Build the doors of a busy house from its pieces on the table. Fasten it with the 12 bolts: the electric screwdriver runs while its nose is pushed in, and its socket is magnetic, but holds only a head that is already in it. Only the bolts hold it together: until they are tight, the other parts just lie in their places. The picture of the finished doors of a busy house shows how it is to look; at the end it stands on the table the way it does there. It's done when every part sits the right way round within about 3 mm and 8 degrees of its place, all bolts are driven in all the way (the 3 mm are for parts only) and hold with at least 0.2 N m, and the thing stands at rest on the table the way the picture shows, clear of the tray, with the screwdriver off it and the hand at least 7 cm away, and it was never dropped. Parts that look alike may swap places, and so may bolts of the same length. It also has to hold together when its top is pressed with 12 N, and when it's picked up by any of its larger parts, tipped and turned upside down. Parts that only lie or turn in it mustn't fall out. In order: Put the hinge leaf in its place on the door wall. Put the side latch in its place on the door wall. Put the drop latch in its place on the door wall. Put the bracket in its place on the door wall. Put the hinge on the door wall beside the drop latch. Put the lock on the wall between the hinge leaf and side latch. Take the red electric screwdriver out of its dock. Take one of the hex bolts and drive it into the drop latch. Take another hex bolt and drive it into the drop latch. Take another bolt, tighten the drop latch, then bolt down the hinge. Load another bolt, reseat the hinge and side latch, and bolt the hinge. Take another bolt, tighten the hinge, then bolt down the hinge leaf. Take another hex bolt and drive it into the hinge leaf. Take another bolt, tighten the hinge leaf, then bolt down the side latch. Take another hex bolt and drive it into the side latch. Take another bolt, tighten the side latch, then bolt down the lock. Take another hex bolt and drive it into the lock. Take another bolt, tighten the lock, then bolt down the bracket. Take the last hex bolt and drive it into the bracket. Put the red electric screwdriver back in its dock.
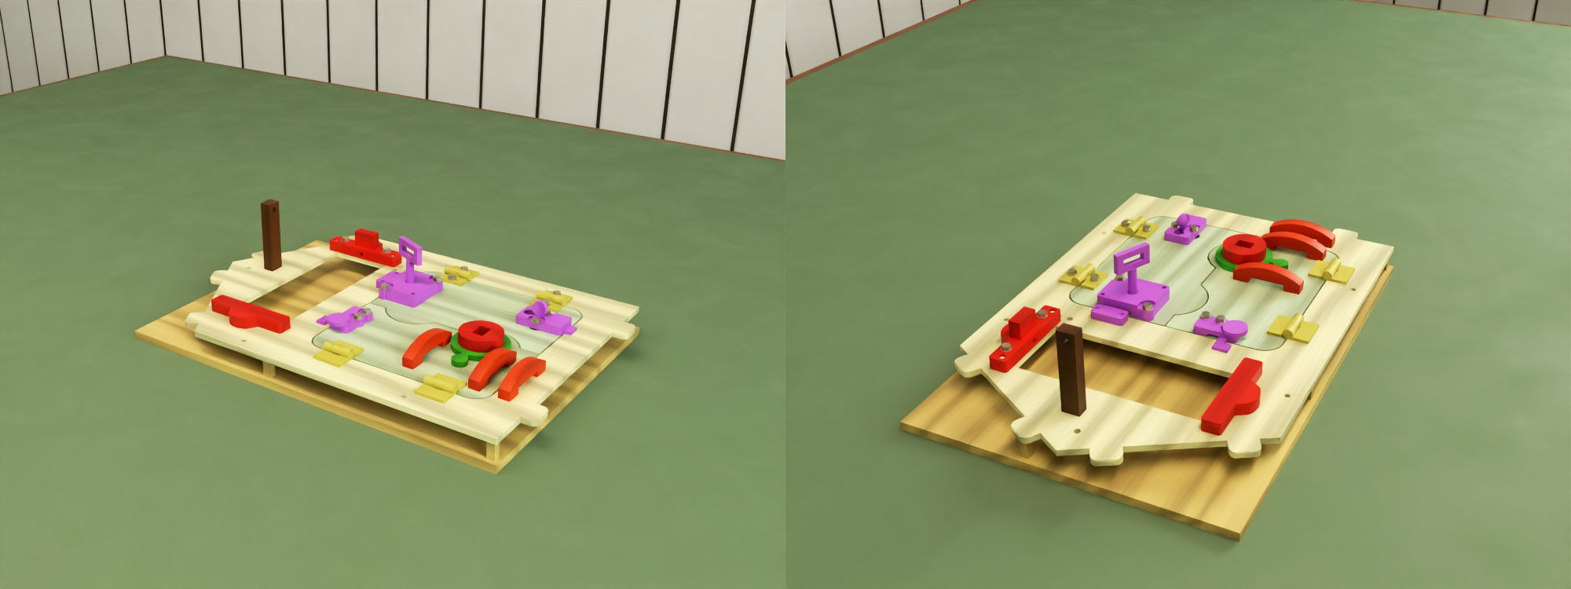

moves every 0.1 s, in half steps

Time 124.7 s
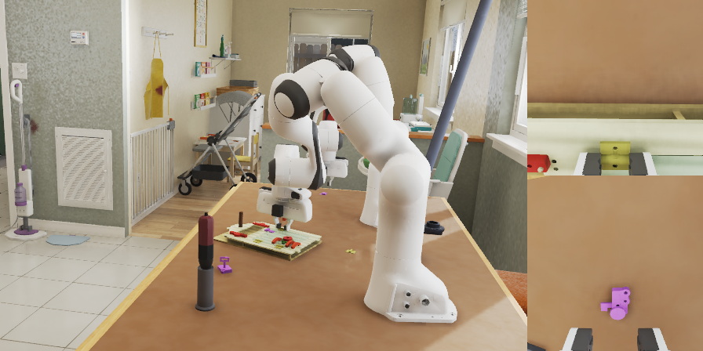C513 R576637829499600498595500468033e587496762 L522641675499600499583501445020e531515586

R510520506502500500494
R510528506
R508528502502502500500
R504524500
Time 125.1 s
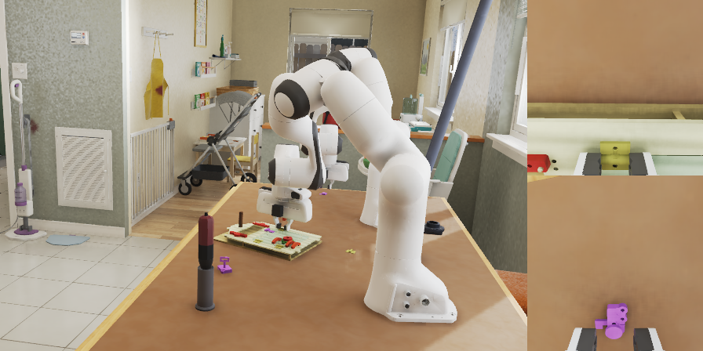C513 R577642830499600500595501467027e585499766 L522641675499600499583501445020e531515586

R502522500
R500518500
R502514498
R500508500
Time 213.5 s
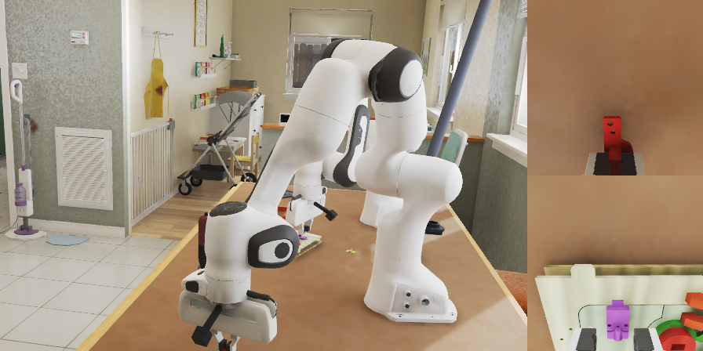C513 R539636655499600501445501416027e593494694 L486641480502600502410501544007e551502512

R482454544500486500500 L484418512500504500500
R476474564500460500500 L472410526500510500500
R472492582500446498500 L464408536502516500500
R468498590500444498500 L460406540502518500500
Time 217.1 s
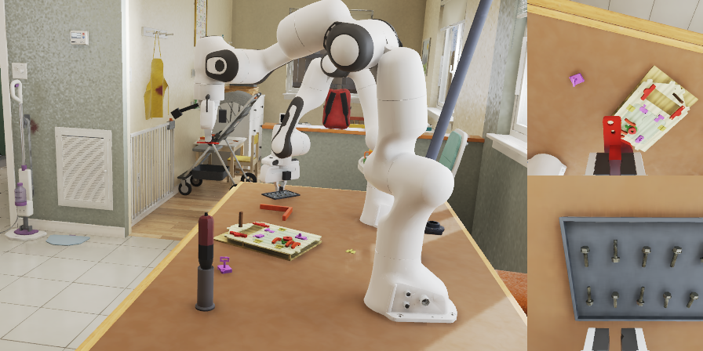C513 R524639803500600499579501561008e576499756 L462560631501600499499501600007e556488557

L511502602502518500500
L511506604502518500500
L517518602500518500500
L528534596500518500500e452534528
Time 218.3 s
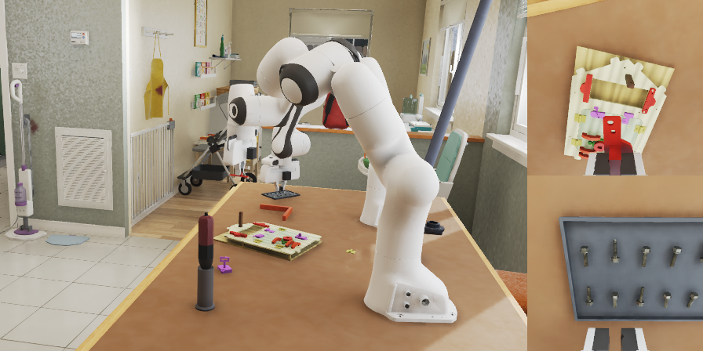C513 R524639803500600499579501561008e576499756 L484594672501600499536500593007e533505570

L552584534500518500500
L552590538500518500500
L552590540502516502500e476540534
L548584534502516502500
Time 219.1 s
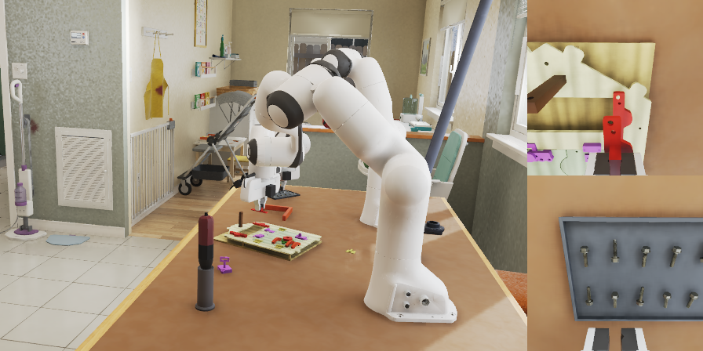C513 R524639803500600499579501561008e576499756 L503628685501600499556500583007e526520583

L508538504
L504532500
L502526500
L504520500
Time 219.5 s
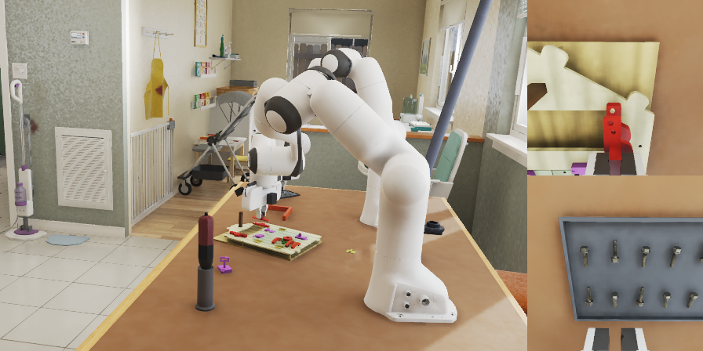C513 R524639803500600499579501561008e576499756 L504635686501600499555500583007e525523586

L502512500
hold
hold
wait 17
L502504498500502500500
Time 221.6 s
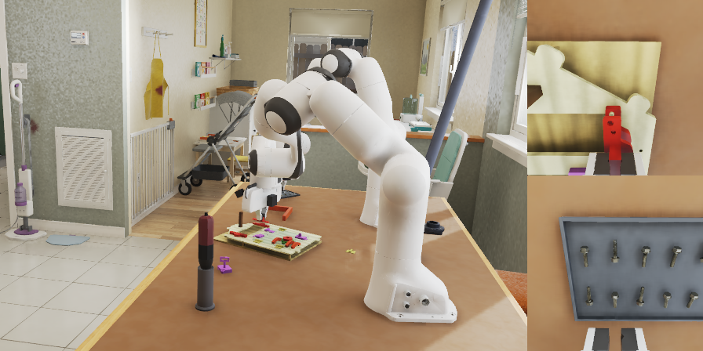C513 R524639803500600499579501561008e576499756 L504636686501600499555500583007e525524586

L504508498500502498500e492510496
L504510500
L500508502500500498500
L500504502
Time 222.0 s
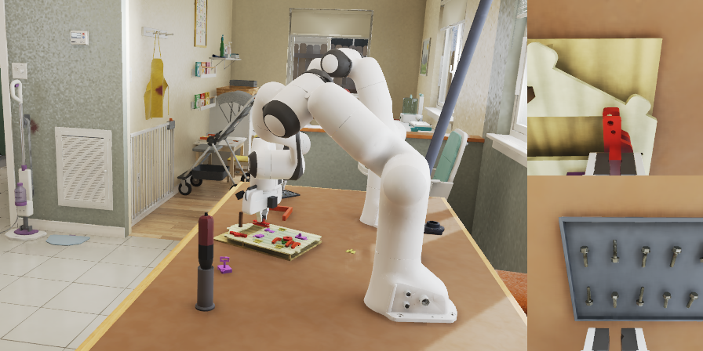C513 R524639803500600499579501561008e576499756 L505638686503600499556499583007e523526586

L500504498
L502504498
hold
L500502500
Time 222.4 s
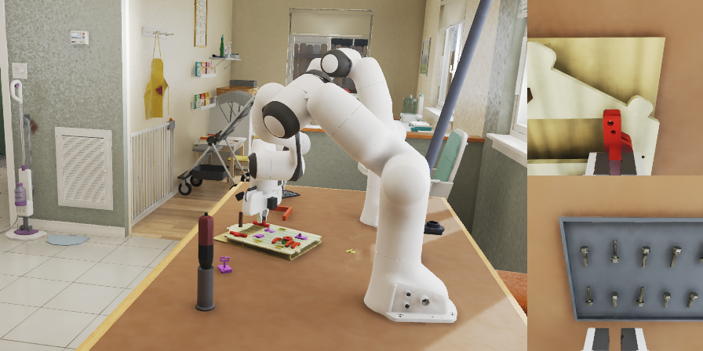C513 R524639803500600499579501561008e576499756 L505639685503600499556499583007e523526586

L500502500
L502504500
hold
hold
hold
L502502500
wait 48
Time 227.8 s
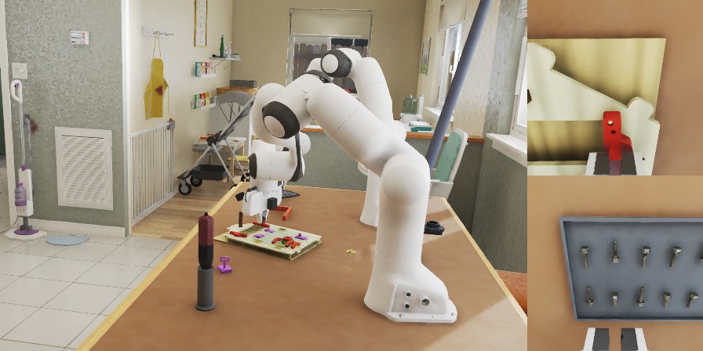C513 R524639803500600499579501561008e576499756 L505639685503600499556499583007e523526586

hold
hold
hold
hold
hold
hold
hold
hold
hold
hold
hold
hold
hold
hold
hold
hold
hold
L500502500
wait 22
L500502500500500500514
L500502500500500500508
hold
hold
hold
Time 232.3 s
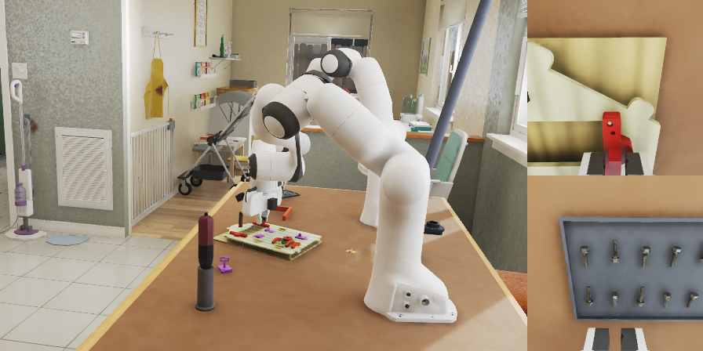C513 R524639803500600499579501561008e576499756 L505639685503600499556499583015e523526586

hold
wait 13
L500498500
L500486500
L500468498500500500522
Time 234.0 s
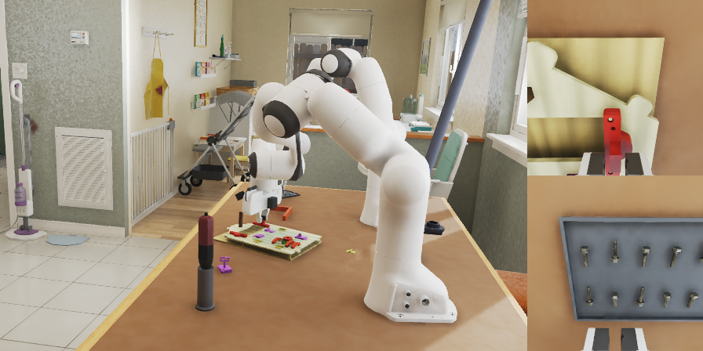C513 R524639803500600499579501561008e576499756 L505637685503600499556499583015e523526586

L510452494
L522446488500502500500
L530460486500522500500
L530484482500548500500
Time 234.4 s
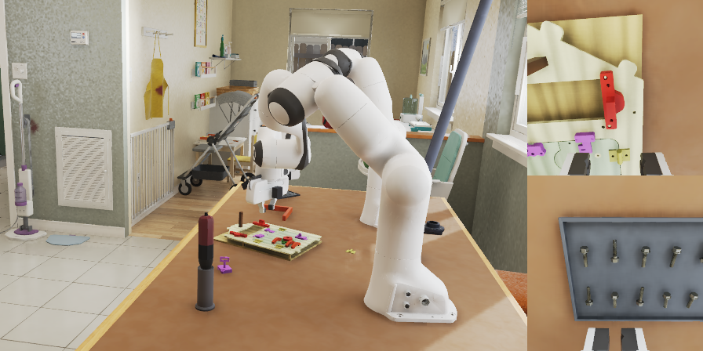C513 R524639803500600499579501561008e576499756 L509628683502600500565499576037e527518582

L534498476500560498500e492494476
L538500474500562498500
L544502472500562500500
L550502472500562500500
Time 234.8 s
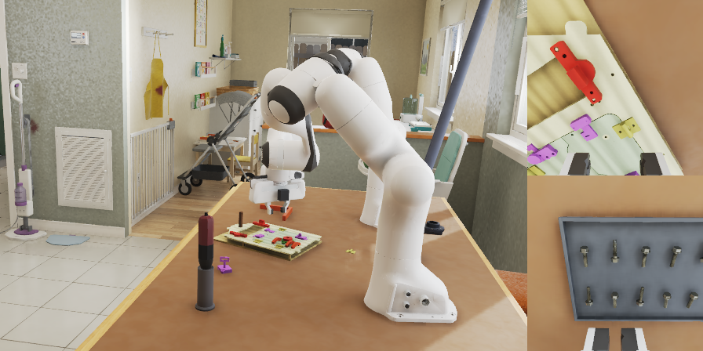C513 R524639803500600499579501561008e576499756 L518628677501600499593499537037e526516577

L550502470500562500500e496492476
L552502470500562498500
L552504470500560498500
L550504472500560500500
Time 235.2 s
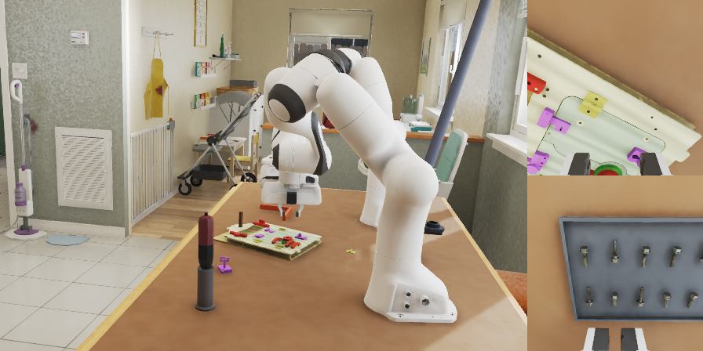C513 R524639803500600499579501561008e576499756 L529629670501600499600499490037e526514572

L548506470500560500500
L548504468500562498500e494498478
L550504468500562498500
L552502472500560498500
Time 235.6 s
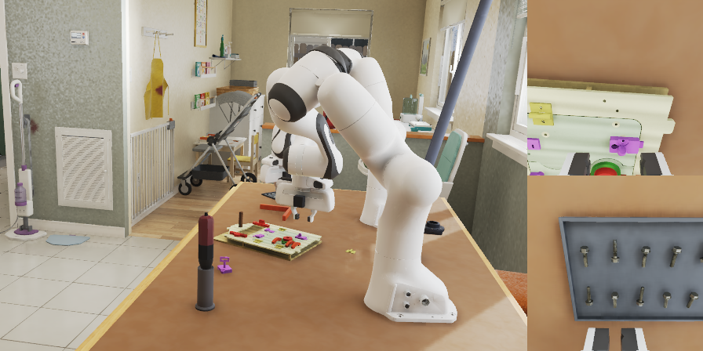C513 R524639803500600499579501561008e576499756 L540629664500600499584499445037e526512568

L552502472500560500500
L550504468500560500500e496500482
L552504468500560498500
L550504470500560498500
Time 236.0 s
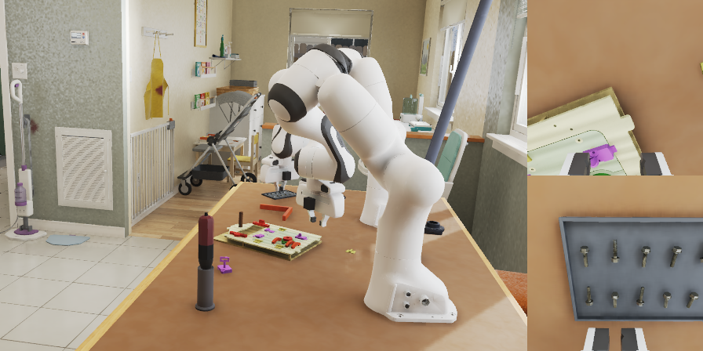C513 R524639803500600499579501561008e576499756 L551630657500600500550500414037e525512564

L552500472500560500500
L554500470500562500500
L554500468500562500500
L552502468500560498500e494506488
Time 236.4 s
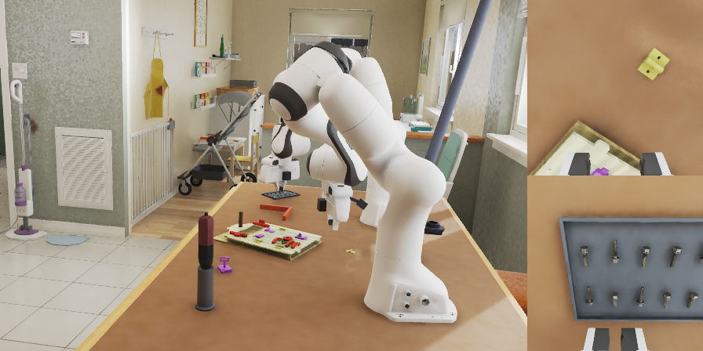C513 R524639803500600499579501561008e576499756 L561630651499600500511500401037e526511562

L548504472500560498500
L542504476500558500500
L534504482500554500500
L526504486500546500500
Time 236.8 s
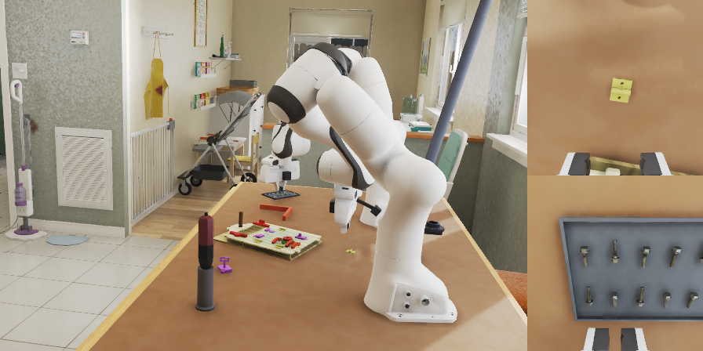C513 R524639803500600499579501561008e576499756 L571631646500600501462501407037e525512562

L524506486498530500500e492510502
L524510486498514500500
L518516490500504498500
L508520494
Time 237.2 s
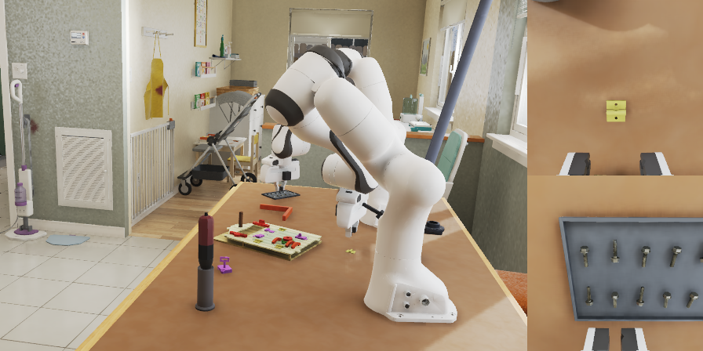C513 R524639803500600499579501561008e576499756 L575633643500600500453500412037e524514563

L502520496
L502516498
L502510500
hold
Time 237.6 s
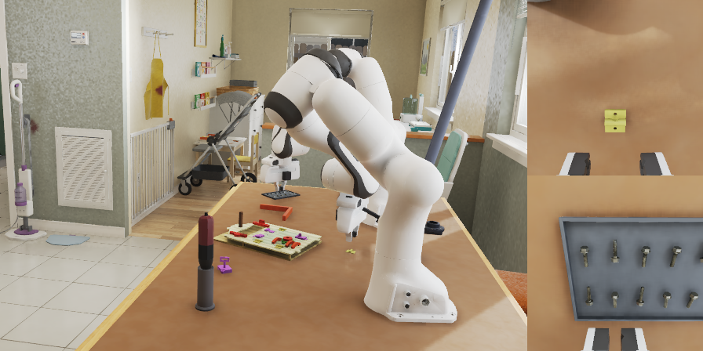C513 R524639803500600499579501561008e576499756 L575637643500600500453500412037e523515565

hold
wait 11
L500502500
L500514500500500502500
L500528500502500504494
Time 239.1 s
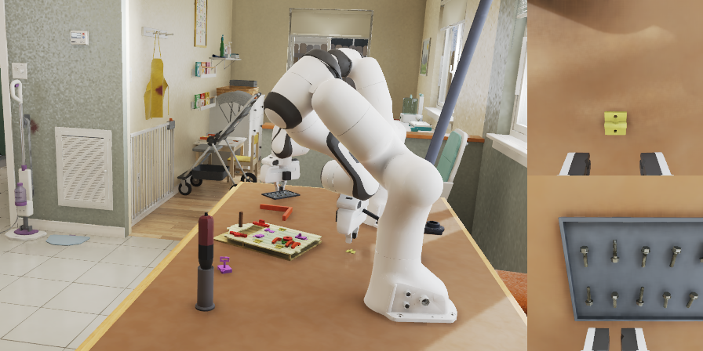C513 R524639803500600499579501561008e576499756 L575638643500600500453500412037e523516566

L500532500
L500528500
L500524500
L500518500
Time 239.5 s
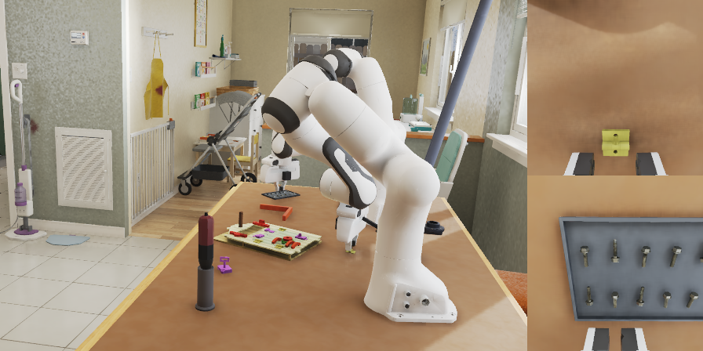C513 R524639803500600499579501561008e576499756 L575644643498600501453500412031e521519571

L500514498
L500510498
L500508500
L502504500
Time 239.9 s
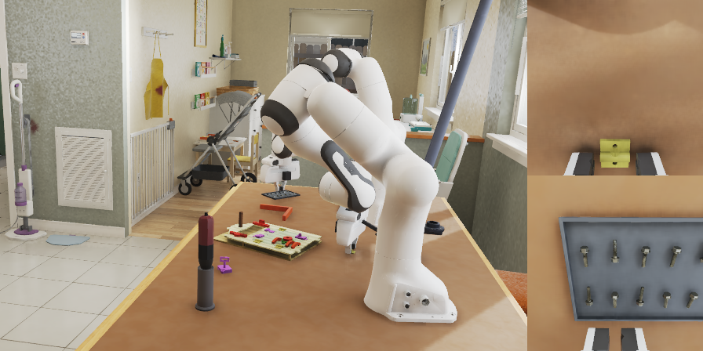C513 R524639803500600499579501561008e576499756 L575647643498600501453500412031e521521572

L502502500
L502502500
L500502500
L498502500
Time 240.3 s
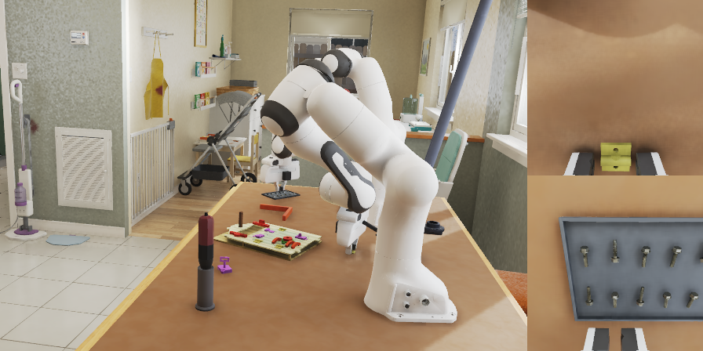C513 R524639803500600499579501561008e576499756 L576647643498600501453500412031e521521573

hold
L500500500500500500469
hold
hold
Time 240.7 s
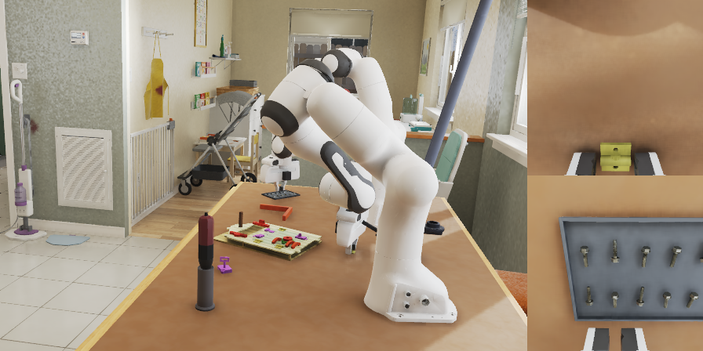C513 R524639803500600499579501561008e576499756 L575647643498600501453500412022e520521573

hold
hold
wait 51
L500492500
L500476500
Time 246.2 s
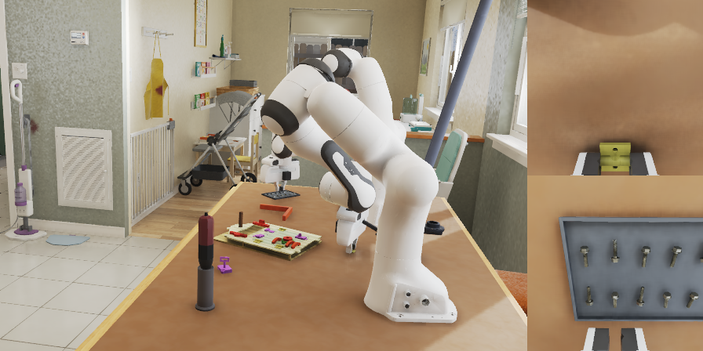C513 R524639803500600499579501561008e576499756 L575646643498600501453500412021e521521573

L498454502
L494438504e518460460
L484440510498510500500
L472458516498526500500
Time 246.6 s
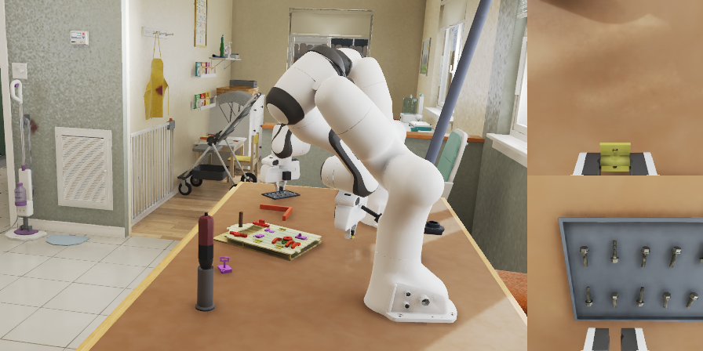C513 R524639803500600499579501561008e576499756 L573634644498600501448500415021e524513565

L464476520500542500500
L462488520500554500500e484514480
L462492520500558500500
L458494524498558500500
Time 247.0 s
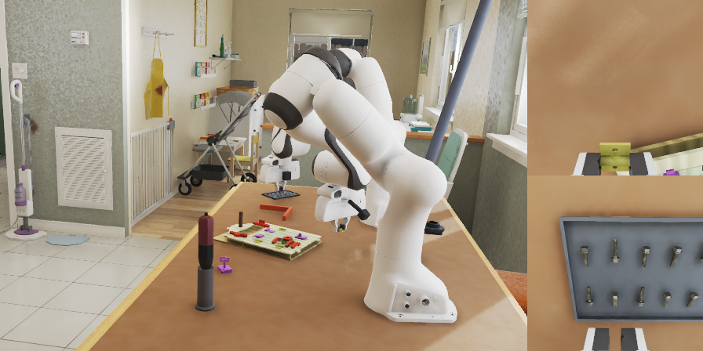C513 R524639803500600499579501561008e576499756 L565631649499600502418500443021e522515560

L454496526498558500500
L450496528500560500500
L450496528502560500500
L454496528500558500500e482526494
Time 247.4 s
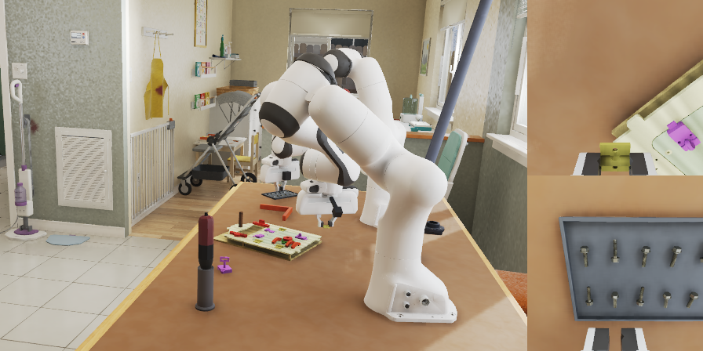C513 R524639803500600499579501561008e576499756 L554631655500600501401500486021e519519559

L456496528500558500500
L456498526500560500500
L458500524500560502500
L464502520500558502500
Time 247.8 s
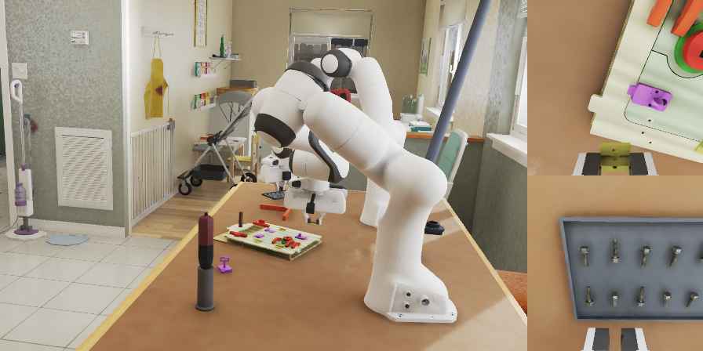C513 R524639803500600499579501561008e576499756 L545630661501600501405500531021e516524559

L470504518500550500500
L474506516500540500500e488522504
L478512516500526500500
L480522512
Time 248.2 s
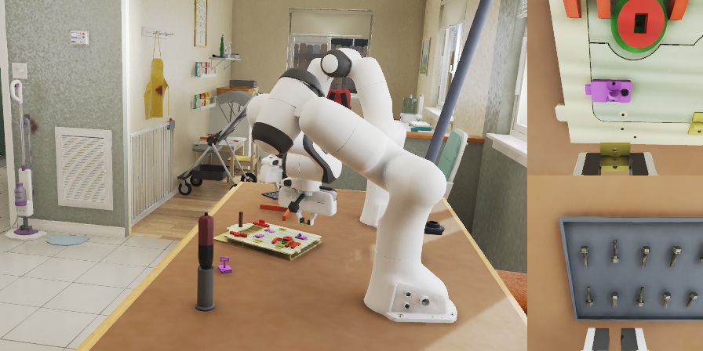C513 R524639803500600499579501561008e576499756 L540632664501600501416501555021e514529560

L484528506
L490528502
L498522502
L500516500
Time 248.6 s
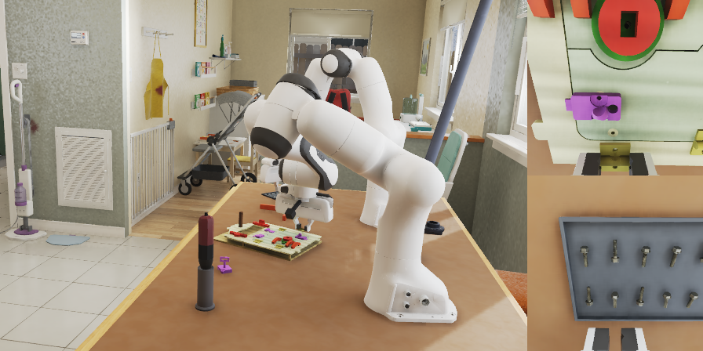C513 R524639803500600499579501561008e576499756 L538638665501600501416501555021e512532562

L500510500
L500504500500502500500
hold
hold
hold
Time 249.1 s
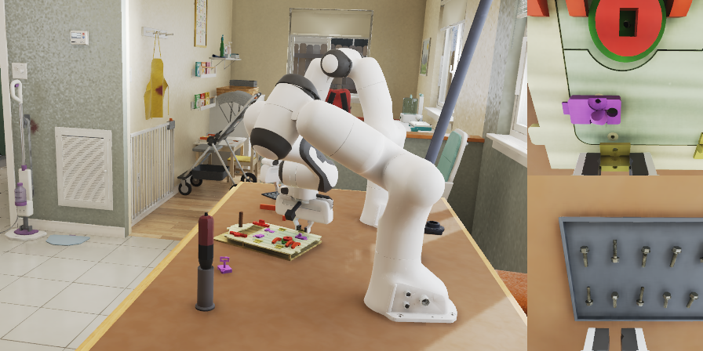C513 R524639803500600499579501561008e576499756 L538639665501600501417500555021e512533562

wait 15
L502502500
L502508500
L504514500502502500500
L502512500
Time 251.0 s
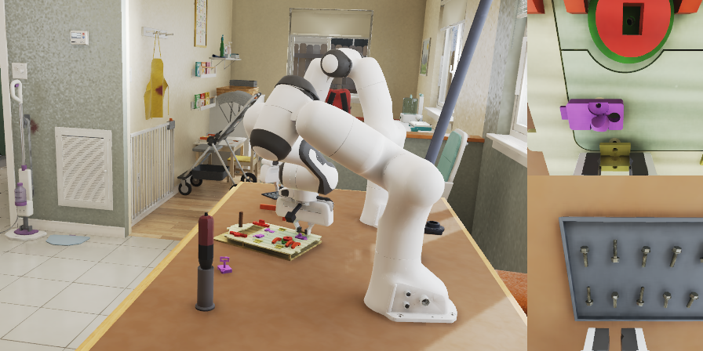C513 R524639803500600499579501561008e576499756 L539640665501600501417500556021e512533563

L500508500
hold
L500502500
L500502500
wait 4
